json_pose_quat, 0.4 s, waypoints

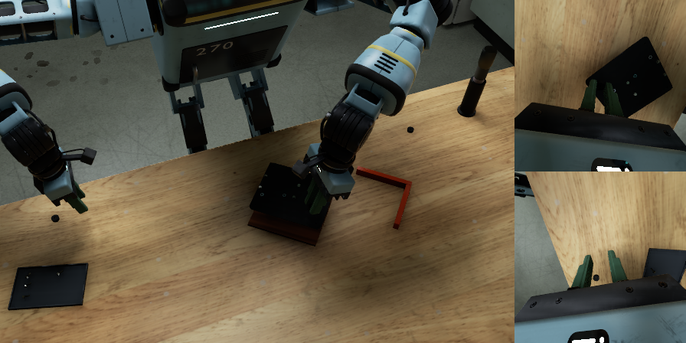R 350 -441 76, 0 21 -98, 100 0 0, 29. L 568 11 127, 0 -25 -97, -100 0 0, 15. Camera 1156 -321 1022, -61 22 -77, 35 94 -1
{"right": {"position": [0.350, -0.441, 0.076], "rotation": [0.074, -0.703, -0.703, -0.076], "gripper": 0.029}, "left": {"position": [0.568, 0.011, 0.127], "rotation": [0.091, 0.703, -0.700, 0.090], "gripper": 0.015}}

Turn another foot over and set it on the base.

{"right": {"position": [0.323, -0.508, 0.044], "rotation": [-0.003, -0.707, -0.707, 0.000], "gripper": 0.033}, "left": {"position": [0.583, 0.012, 0.109], "rotation": [0.002, 0.708, -0.706, 0.001], "gripper": 0.009}}
